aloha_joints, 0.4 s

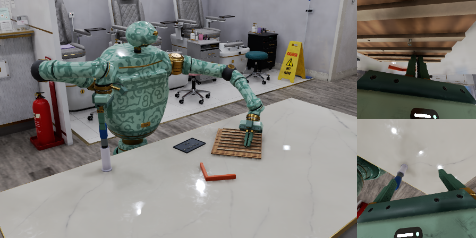R joints 148 64 -122 106 -108 116 -51, 465 -361 281, 0 0 -100, 76 -65 0, 110. L joints 87 59 -100 76 143 -48 117, 604 320 30, 34 -58 -74, 91 42 9, 6. Torso joints 238. Base. Camera 1684 -902 816, -75 55 -38, 59 80 0
[1.521, 1.026, -1.737, 1.321, 2.492, -0.832, 2.034, 0.06, 2.579, 1.116, -2.137, 1.845, -1.886, 2.016, -0.898, 1.00, 0.238, 0.000, 0.000, 0.000]

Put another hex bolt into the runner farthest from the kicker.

[1.519, 1.026, -1.737, 1.320, 2.493, -0.832, 2.032, 0.15, 2.579, 1.115, -2.137, 1.847, -1.889, 2.016, -0.897, 1.00, 0.238, 0.000, 0.000, 0.000]
